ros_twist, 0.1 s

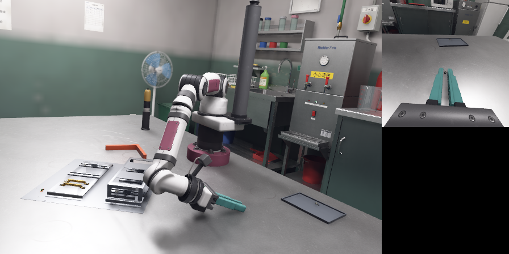R 175 364 13, -90 22 -37, 24 97 0, 10. Camera 711 862 376, -57 -79 -22, -82 56 10

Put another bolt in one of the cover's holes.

twist: {linear: {x: 0.000, y: 0.000, z: 0.000}, angular: {x: 0.00, y: 0.00, z: 0.00}}
gripper: {position: 0.000}
